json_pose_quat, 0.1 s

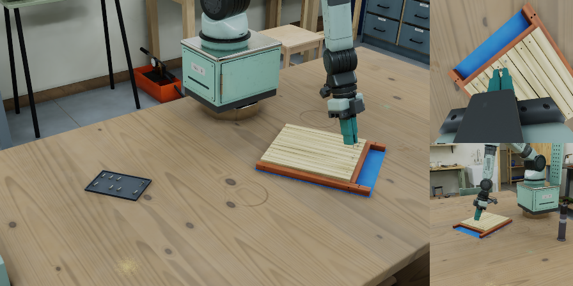R 470 60 75, 35 -2 -94, 2 -100 3, 6. Camera 1258 -960 778, -71 50 -50, 58 82 0
{"arm": {"position": [0.470, 0.060, 0.075], "rotation": [0.012, 0.984, 0.015, 0.175], "gripper": 0.006}}

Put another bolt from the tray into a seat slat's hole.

{"arm": {"position": [0.471, 0.067, 0.066], "rotation": [-0.001, 0.984, -0.001, 0.176], "gripper": 0.000}}
